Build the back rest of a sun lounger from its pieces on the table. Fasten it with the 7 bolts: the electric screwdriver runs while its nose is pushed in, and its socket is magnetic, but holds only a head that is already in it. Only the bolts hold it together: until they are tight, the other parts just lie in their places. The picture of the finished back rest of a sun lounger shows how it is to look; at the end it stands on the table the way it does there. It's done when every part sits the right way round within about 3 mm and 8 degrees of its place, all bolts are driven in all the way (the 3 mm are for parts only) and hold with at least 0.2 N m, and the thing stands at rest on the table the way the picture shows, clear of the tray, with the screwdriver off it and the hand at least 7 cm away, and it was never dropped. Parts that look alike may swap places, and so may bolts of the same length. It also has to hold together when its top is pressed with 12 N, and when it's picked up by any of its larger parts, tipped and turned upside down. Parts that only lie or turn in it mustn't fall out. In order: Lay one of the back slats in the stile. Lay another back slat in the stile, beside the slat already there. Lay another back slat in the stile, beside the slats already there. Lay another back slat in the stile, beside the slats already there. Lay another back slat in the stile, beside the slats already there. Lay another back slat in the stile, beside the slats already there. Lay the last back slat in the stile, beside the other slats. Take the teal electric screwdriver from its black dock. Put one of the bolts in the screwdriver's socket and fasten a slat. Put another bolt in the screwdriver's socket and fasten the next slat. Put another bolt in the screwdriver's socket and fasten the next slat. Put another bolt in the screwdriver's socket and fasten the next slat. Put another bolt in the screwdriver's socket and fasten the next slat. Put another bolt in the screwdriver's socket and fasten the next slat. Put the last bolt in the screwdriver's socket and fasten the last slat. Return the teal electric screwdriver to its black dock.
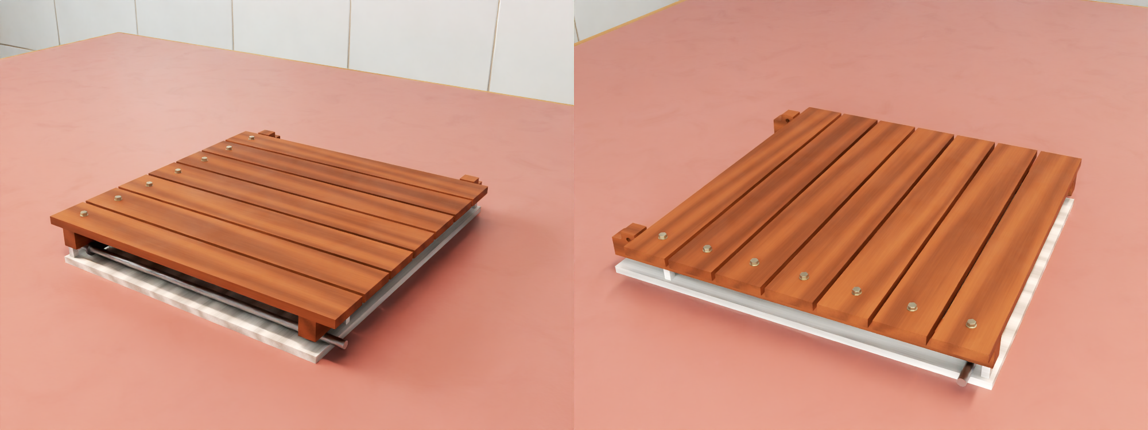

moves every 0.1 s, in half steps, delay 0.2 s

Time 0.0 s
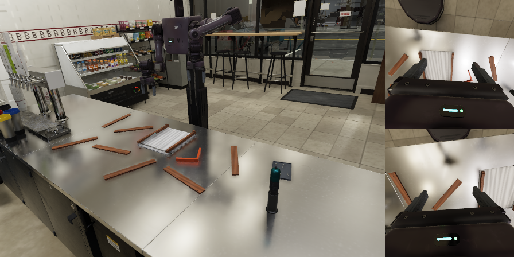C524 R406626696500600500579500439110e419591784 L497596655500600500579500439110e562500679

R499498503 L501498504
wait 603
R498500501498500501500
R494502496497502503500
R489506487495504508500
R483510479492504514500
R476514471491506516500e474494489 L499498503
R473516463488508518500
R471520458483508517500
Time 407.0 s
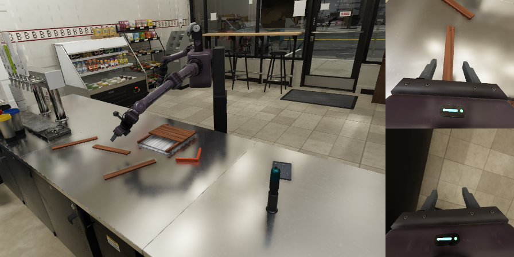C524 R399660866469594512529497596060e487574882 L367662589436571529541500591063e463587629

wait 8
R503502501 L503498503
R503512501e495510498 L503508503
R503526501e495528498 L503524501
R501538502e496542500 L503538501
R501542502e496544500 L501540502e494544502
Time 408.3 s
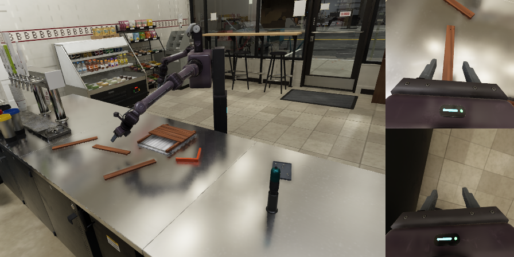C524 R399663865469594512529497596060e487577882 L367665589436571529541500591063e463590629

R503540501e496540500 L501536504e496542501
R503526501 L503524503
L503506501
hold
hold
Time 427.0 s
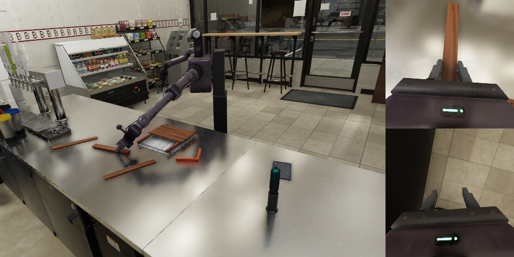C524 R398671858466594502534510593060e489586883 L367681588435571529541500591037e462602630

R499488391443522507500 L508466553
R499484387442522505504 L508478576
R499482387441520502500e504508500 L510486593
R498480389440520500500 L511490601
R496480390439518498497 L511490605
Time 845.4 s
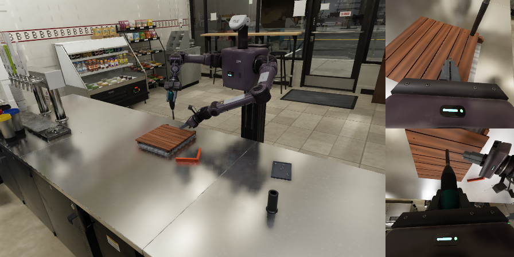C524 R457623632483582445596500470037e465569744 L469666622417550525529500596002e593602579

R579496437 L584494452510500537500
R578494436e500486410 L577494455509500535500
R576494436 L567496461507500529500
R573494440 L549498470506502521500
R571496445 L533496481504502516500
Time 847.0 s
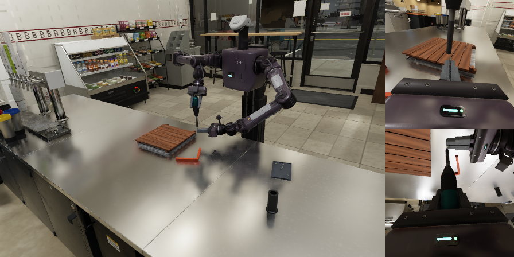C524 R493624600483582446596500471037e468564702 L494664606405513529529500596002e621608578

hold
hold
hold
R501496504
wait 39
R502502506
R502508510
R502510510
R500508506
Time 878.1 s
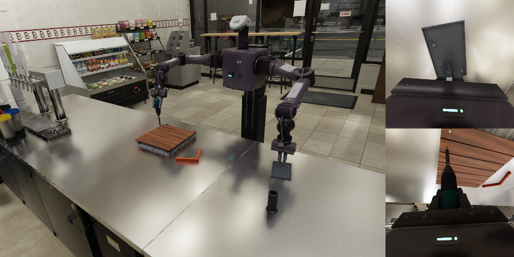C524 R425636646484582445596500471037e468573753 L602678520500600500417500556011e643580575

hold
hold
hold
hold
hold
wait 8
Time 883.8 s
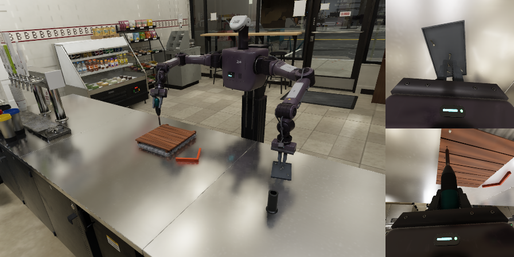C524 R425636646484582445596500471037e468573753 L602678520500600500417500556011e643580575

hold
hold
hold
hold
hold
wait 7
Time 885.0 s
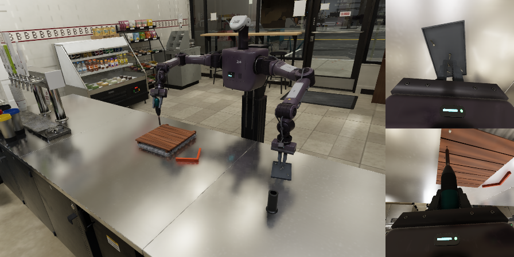C524 R425636646484582445596500471037e468573753 L602678520500600500417500556011e643580575

hold
hold
hold
hold
hold
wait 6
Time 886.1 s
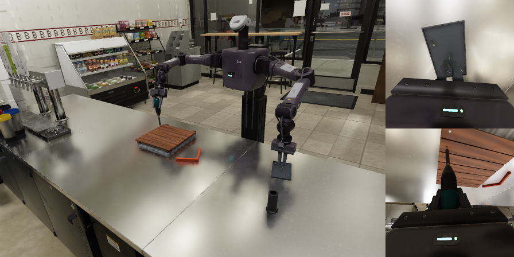C524 R426636646484582445596500471037e468573753 L602678520500600500417500556011e643580575

hold
hold
hold
hold
hold
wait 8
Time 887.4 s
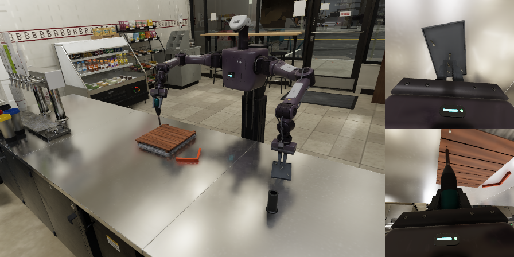C524 R425636646484582445596500471037e468573753 L602678520500600500417500556011e643580575

hold
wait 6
L500502500
R501502504 L495514493
R502506506 L491522488
R502506506 L495520491
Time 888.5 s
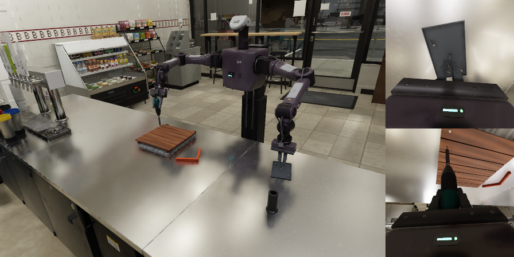C524 R426637646484582445596500471037e468573753 L602679519500600500417500556011e641581575

R501502504 L499516498
R501500504 L501512502
L501508502500500500489
R501498502
R500498500
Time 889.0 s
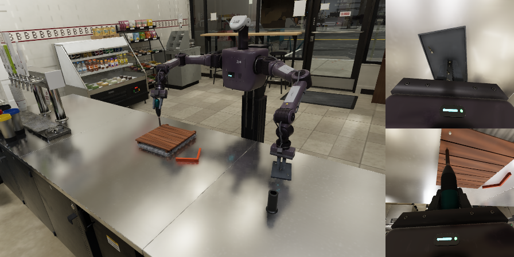C524 R426638647484582445596500472037e468574753 L601685518500600500417500556011e637583574

R499498498
hold
R502498499
R502496499
R502496499 L503494503
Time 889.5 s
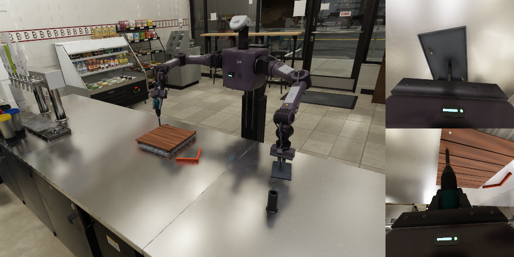C524 R425639646484582445596500471037e467574753 L601685518500600500418500557006e637583574

R500496500 L502492499
R500496500 L496494495
L493496494
R501498504 L497500497
R502498506 L500502500
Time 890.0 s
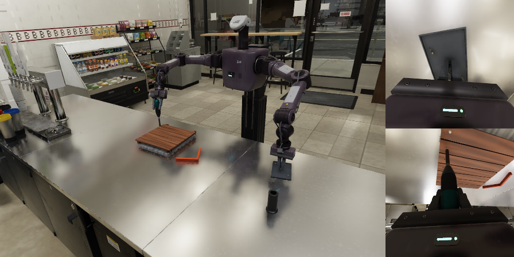C524 R425639646484582445596500471037e467574752 L600684517500600500417500556006e636583573

R502498506 L503502503
R502498506 L501502504498500501514
L501500502498500501505
hold
hold
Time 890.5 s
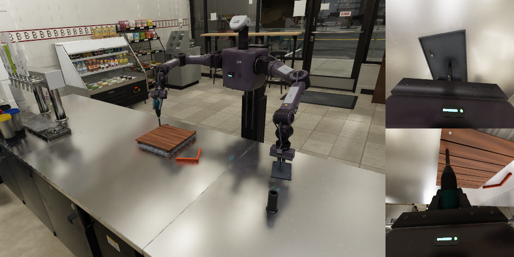C524 R425639646484582445596500471037e468574753 L600685516500600500418500557006e636583573

hold
hold
hold
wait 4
L501494504
L502492506
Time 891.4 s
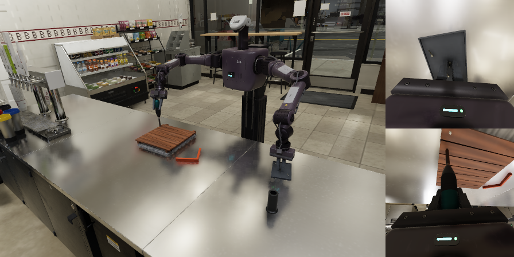C524 R425639646484582445596500471037e468574753 L600685516500600499418500557011e636583573

L506494510
L508498514
L506500510
L505502507
L501504504
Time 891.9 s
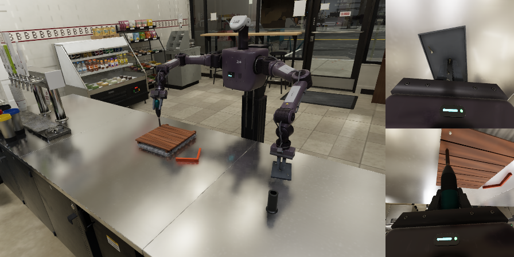C524 R425639646484582445596500471037e468574753 L601684518500600499418500557011e639582574

hold
L501500502
L503498503500500500489
hold
L501498502
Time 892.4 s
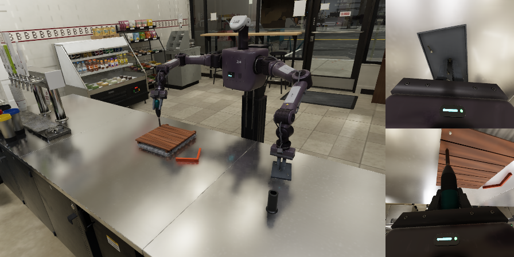C524 R425639646484582445596500471037e467574753 L601685518500600500418500557011e639583574

hold
hold
hold
hold
hold
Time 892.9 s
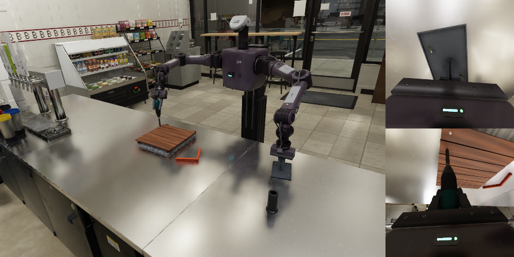C524 R425639646484582445596500471037e468574753 L601685518500600500418500557002e638583574

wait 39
L501496502
R501498504 L501490504
R501500504 L501484504
R501504504 L496476506
R501506502 L487472511501502502500
R501506502 L474472523502508506500
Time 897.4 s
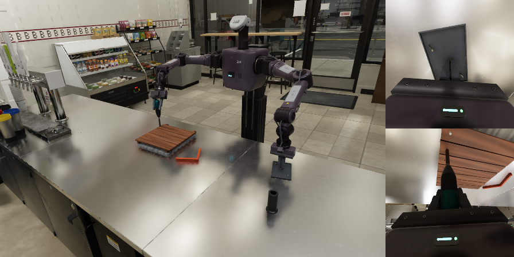C524 R425640646484582445596500472037e468574753 L601682519500600500418500557002e640581574

R501508504 L458474536503512507500
R501510504 L439482547502514510500
L427490556502518512500
R499510503 L421494561503520514500
L417496562502520516500e495496498
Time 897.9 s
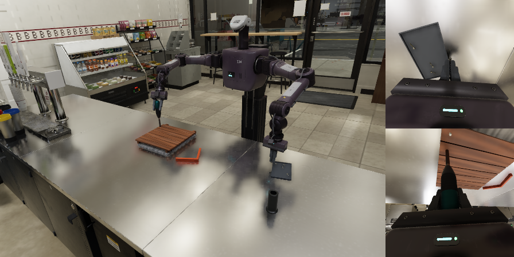C524 R425641646484582445596500471037e467574753 L587677529492600502425493566002e643580575

L417496562502520516500
L419492561502520516500
R501508504 L419492563500520517500
L419494563500520517500
L418494564499520515500
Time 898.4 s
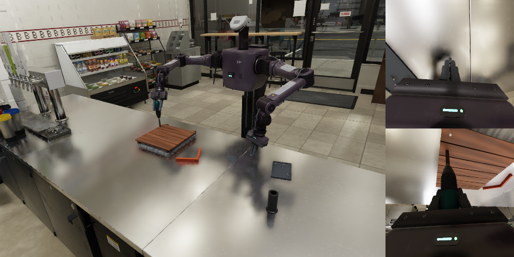C524 R425641646484582445596499472037e467575752 L565676546478597506441482579002e641580575

R500510504 L418494564498520516500
L419494563498520516500
L419494563498520518500
R501510502 L419494563496520519500e467506491
L422494564496518517500
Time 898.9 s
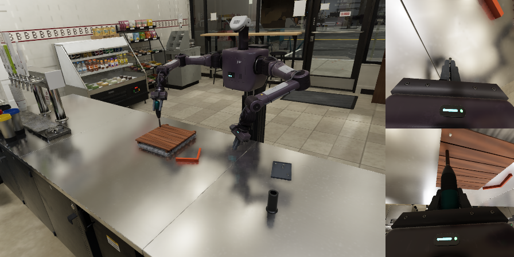C524 R425641646484582445596499472037e467575753 L542674564465593510461475589002e634583573

L421492561496518517500
L419494563496518519500
R501510504 L421496563495518519500
L421494561494518517500
L421492561494518517500
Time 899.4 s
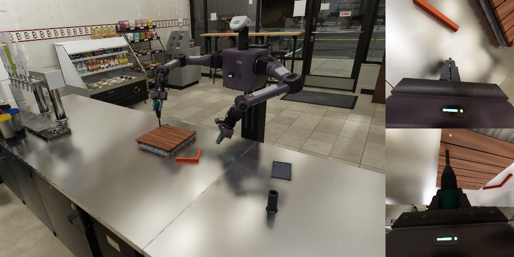C524 R425642646484582445596499472037e467575752 L519673581452587514482475595002e623586571

L421492563492518518500
L421492563492516518500e441514503
L421492563492516518500
R501510502 L421492563492516518500
L421494561493516520500
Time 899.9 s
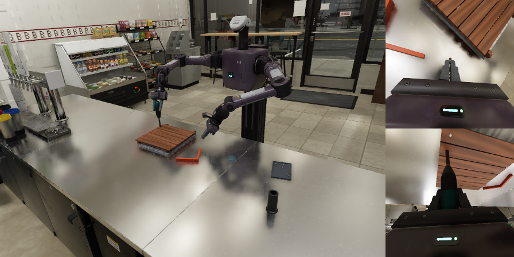C524 R425642646484582445596499472037e467575753 L497671599441579518502480598002e608591572

R501510502 L421492561491516521500
L421494563490514519500
L421494563490514519500
L424494559490512519500
L433496554489510517500e439512530
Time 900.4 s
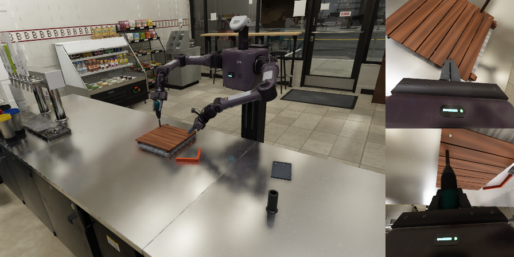C524 R425642646484582445596499472037e467575752 L474670617431569521520490598002e590597578

L445502547491510514500
L461506532494508511500
L477512519497504508500
L490512506
L500512500
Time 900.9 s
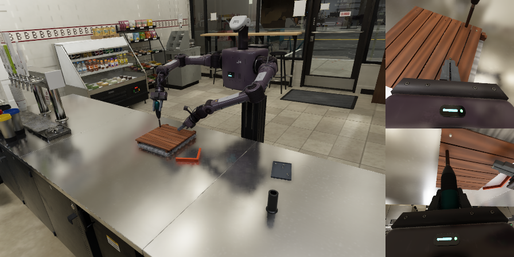C524 R425642646485582445596499472037e467575752 L460671628424562522528500596002e579601585

L502510499
L502506499
L502502499
hold
hold
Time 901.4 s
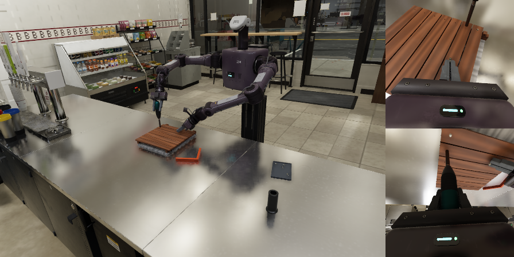C524 R425642646485582445596499472037e467575752 L460674628424561522528500596002e578602585

hold
hold
hold
hold
hold
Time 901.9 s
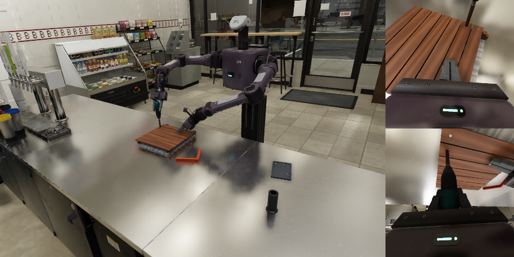C524 R425642646485582445596499472037e467575752 L460674628424561522528500596002e578602585

hold
hold
hold
hold
hold
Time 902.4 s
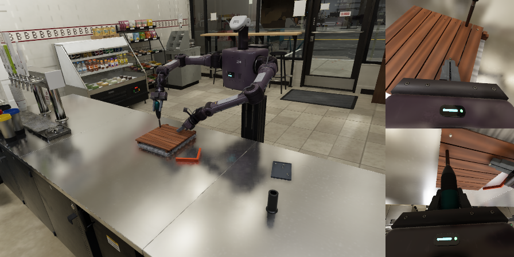C524 R425642646485582445596499472037e467575752 L460674628424561522528500596002e578602585

hold
hold
hold
hold
hold
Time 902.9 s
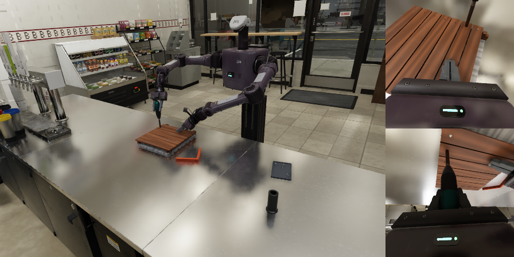C524 R425642646485582445596499472037e467575752 L460674628424561522528500596002e578602585

hold
hold
hold
hold
hold
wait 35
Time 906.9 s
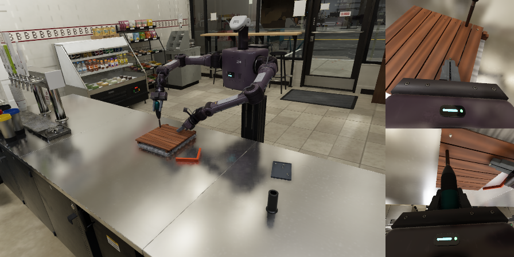C524 R425642646484582445596499472037e467575752 L460674628424561522528500596002e578602585

hold
hold
hold
hold
hold
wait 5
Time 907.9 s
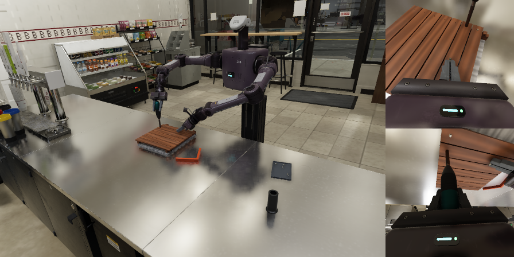C524 R425642646484582445596499472037e467575752 L460674628424561522528500596002e578602585

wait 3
R501502502
R501498502
R501490504
R501478504
R501458502
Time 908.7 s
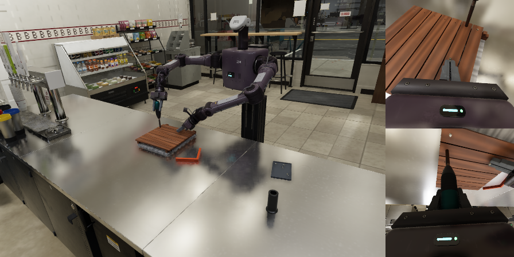C524 R425642646485582445596499472037e467575753 L460674628424561522528500596002e578602585

R504442500
R515440494500500500500
R523442487
R537450475e495480482 L504496500
R553464466 L504488500
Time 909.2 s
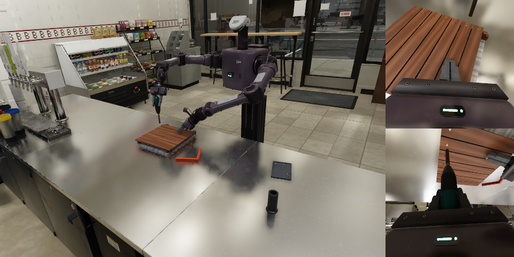C524 R426630646484582445596499471037e467572753 L460674628424561522528500596002e578602585

R571476455 L507476495501500502500
R580486447 L515468490503500507500
R583492444 L533468481503500514500
R585494443 L551472472506502521500
R585492443e491488439 L567482461509502529500
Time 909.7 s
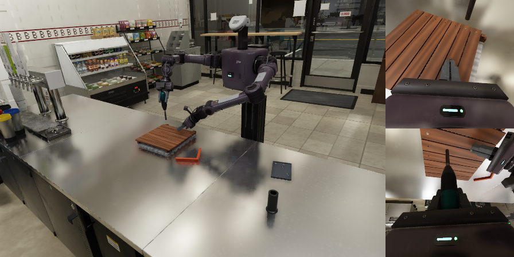C524 R445623632484582445596499471037e465569744 L463668626421557523528500596002e584600581

R586492445 L577488455511500534500
R584492446 L584492452510500537500
R583494449 L584492452510500537500
R583494449e503486419 L574492458509500533500
R583496449 L562494465506500528500
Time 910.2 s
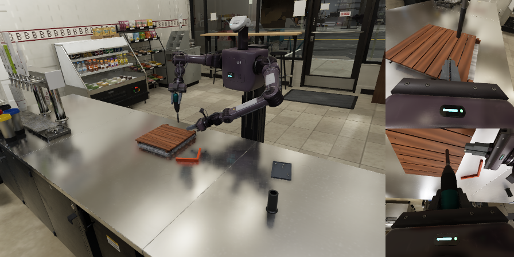C524 R466622618484582445596499471037e464567727 L482665614409532527528500596002e611605576

R581496449500500500500 L544496474505500519500
R574500454 L529500487505500513500
R563500463e520490434 L513498495
R546502476
R527502487
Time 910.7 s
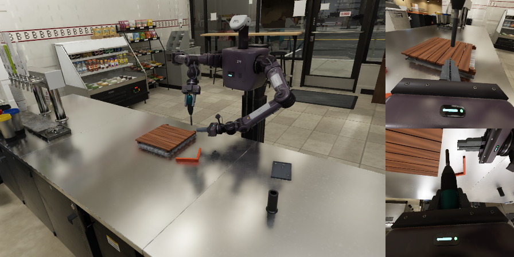C524 R487623603484582445596499471037e467564706 L494664606405513528528499596002e620608578

R513500495500500500500
hold
R501498504
hold
hold
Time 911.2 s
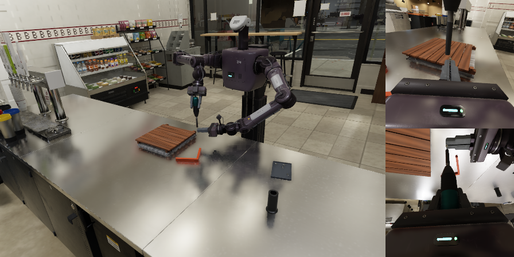C524 R493624600484582445596500471037e468563702 L494664606405512528528500596002e620608578

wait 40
R504502509
R505506513
R502508510
R500508506
R500506506
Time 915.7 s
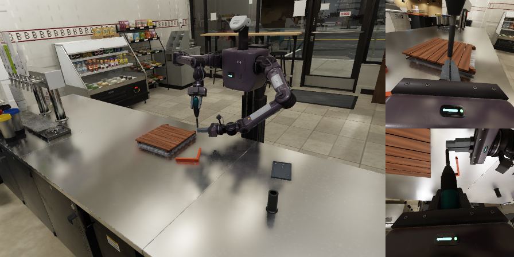C524 R493626601484582445596500471037e468564703 L494664606405512528528500596002e620608578

R501502508
L501496502
R500498504
R498498501
R497498499
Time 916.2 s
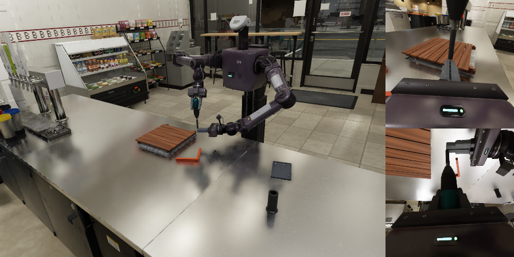C524 R493627602484582445596499471037e467565704 L494664607405513528529499596002e620608578

R501498497
R504496499
R507496502
R507496506 L501496504
R504498509
